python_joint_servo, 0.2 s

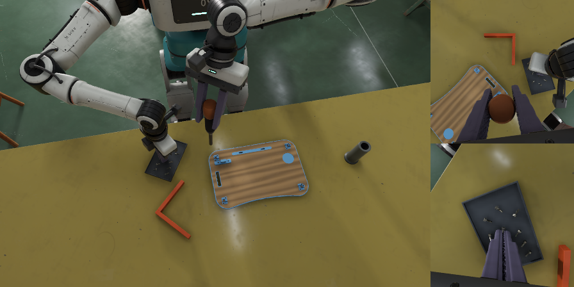R joints 77 47 -91 112 -106 86 -56, 420 -207 16, 3 -5 -100, 85 53 0, 2. L joints 120 13 -95 95 -75 75 -132, 455 -53 280, 28 -20 -94, -57 -82 0, 35. Torso joints 299. Base. Camera 806 -93 871, -43 7 -90, 16 99 0
right.servo_j([1.339, 0.825, -1.583, 1.953, -1.842, 1.501, -0.981])
right.gripper.move(0.002)
left.servo_j([2.102, 0.225, -1.667, 1.659, -1.310, 1.317, -2.310])
left.gripper.move(0.035)
torso.move(0.299)
base.move(0.000, 0.000, 0.000)

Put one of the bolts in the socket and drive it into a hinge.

right.servo_j([1.349, 0.831, -1.571, 1.957, -1.821, 1.509, -0.983])
right.gripper.move(0.000)
left.servo_j([2.103, 0.226, -1.665, 1.659, -1.309, 1.319, -2.311])
left.gripper.move(0.025)
